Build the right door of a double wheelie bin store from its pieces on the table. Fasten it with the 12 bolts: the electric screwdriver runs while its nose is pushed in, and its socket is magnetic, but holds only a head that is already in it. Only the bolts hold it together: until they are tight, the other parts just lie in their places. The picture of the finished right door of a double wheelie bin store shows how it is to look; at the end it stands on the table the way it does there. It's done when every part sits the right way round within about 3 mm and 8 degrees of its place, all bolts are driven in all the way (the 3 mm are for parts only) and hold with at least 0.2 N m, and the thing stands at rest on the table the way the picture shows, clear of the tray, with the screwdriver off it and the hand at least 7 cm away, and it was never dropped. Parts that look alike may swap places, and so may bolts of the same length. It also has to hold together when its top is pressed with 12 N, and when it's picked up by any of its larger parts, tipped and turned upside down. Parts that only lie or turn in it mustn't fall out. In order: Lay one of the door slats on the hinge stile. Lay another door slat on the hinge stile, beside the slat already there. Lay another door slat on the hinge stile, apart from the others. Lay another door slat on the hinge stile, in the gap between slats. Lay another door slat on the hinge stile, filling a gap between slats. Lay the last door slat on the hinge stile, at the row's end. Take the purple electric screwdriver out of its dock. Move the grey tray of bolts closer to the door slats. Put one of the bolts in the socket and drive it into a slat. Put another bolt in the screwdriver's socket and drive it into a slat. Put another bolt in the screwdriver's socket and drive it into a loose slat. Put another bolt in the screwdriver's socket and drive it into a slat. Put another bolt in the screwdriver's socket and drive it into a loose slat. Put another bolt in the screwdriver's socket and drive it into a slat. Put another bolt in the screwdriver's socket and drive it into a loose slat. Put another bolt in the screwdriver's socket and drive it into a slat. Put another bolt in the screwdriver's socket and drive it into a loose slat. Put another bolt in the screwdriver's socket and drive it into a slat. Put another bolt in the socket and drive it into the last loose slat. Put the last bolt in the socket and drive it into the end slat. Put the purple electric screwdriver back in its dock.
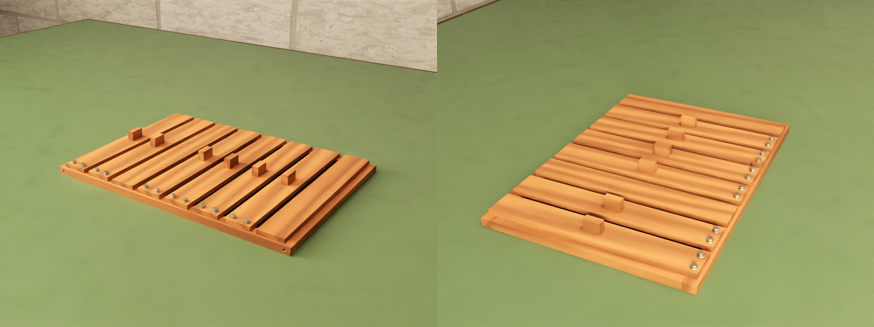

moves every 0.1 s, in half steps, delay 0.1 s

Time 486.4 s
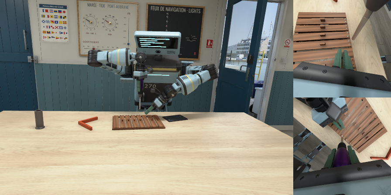C514 R492564553500600500458500409034e415515565 L503600545433574503515510598006e608530563

R500496500 L559504511454530453500e443374524
L561504510457532450500e448400526
L563502509462534447500e469444518
L564502508466536445500e487480506
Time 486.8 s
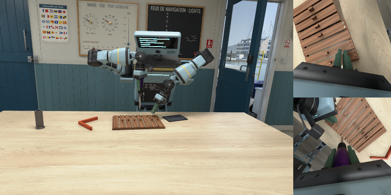C514 R491563554500600500458500409034e415514565 L515601548460591488543530585006e599506567

L564500508470538445500e493498499
L562502512476538443500e488510495
L563500513480538438500e484518490
L562500512485538438500e473516491
